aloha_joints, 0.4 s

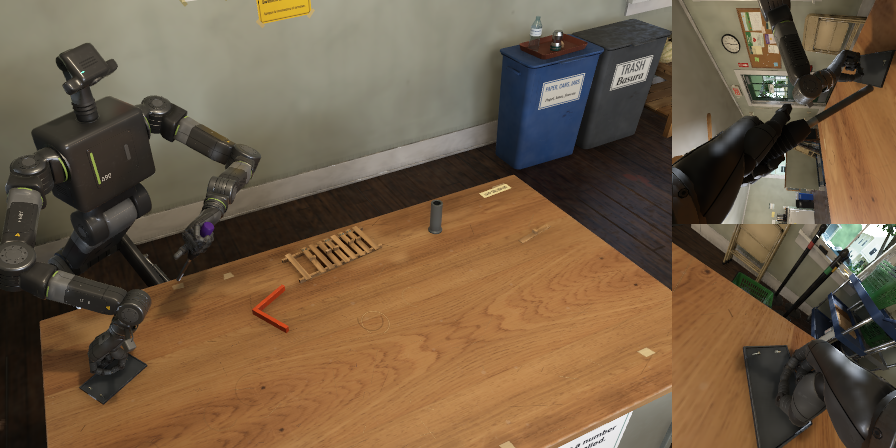R joints 78 45 -99 75 73 -104 161, 460 -400 781, -1 1 -100, -63 -78 0, 0, tips 17 40 106, 19 52 108, 7 45 63, -10 43 56, -22 42 51. L joints 67 17 -61 87 -105 31 117, 581 -120 1025, 71 -44 -55, 28 89 -35, 0, tips 64 -97 79, 21 -29 72, 5 -27 62, -11 -25 57, -29 -45 74. Torso joints 277. Base. Camera 1587 -850 2001, -49 63 -59, 81 59 -5
[1.174, 0.300, -1.065, 1.522, -1.830, 0.546, 2.042, 0.00, 0.064, -0.097, 0.079, 0.021, -0.029, 0.072, 0.005, -0.027, 0.062, -0.011, -0.025, 0.057, -0.029, -0.045, 0.074, 1.366, 0.782, -1.723, 1.304, 1.270, -1.813, 2.811, 0.00, 0.017, 0.040, 0.106, 0.019, 0.052, 0.108, 0.007, 0.045, 0.063, -0.010, 0.043, 0.056, -0.022, 0.042, 0.051, 0.277, 0.000, 0.000, 0.000]

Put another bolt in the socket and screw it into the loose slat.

[1.176, 0.300, -1.065, 1.522, -1.830, 0.550, 2.047, 0.00, 0.064, -0.096, 0.080, 0.022, -0.029, 0.069, 0.005, -0.028, 0.061, -0.011, -0.026, 0.054, -0.029, -0.045, 0.074, 1.401, 0.818, -1.699, 1.356, 1.286, -1.832, 2.701, 0.00, 0.021, 0.056, 0.096, 0.023, 0.036, 0.094, 0.007, 0.045, 0.063, -0.010, 0.044, 0.055, -0.022, 0.042, 0.052, 0.277, 0.000, 0.000, 0.000]
